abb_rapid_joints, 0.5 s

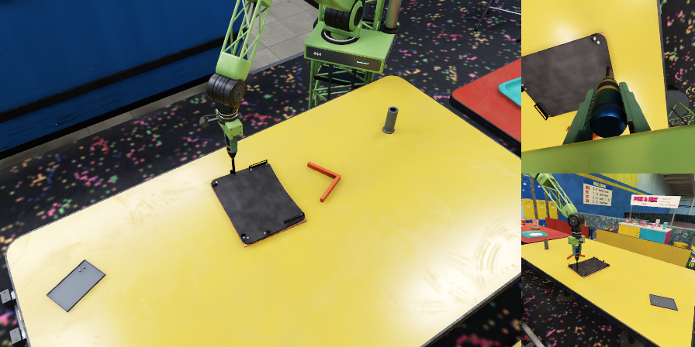R joints 9 44 95 -1 41 32, 902 -142 912, 0 -1 -100, -66 -75 0, 36. Torso joints 630. Base. Camera 1867 404 1971, -62 -28 -73, -39 92 -3
MoveAbsJ [9.4,44.4,94.6,-0.7,40.6,32.3], vmax, fine, tool0;
g_MoveTo 35.7;
Set_torso [630.0];
Set_base [0.0,0.0,0.0];

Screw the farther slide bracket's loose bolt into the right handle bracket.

MoveAbsJ [9.6,44.3,94.7,-0.1,40.6,31.6], vmax, fine, tool0;
g_MoveTo 25.8;
